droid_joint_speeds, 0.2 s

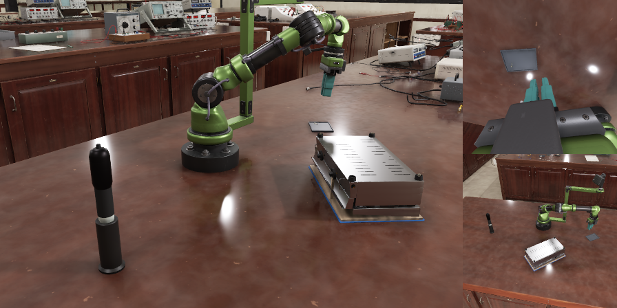R joints -34 56 73 77 -81 105 28, 133 461 148, -7 -7 -99, 68 -73 0, 11. Camera 789 -906 479, -58 74 -35, 79 62 0

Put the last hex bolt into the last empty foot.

[-0.45, 0.26, -0.23, -0.30, -0.06, -0.22, 0.91, 0.88]
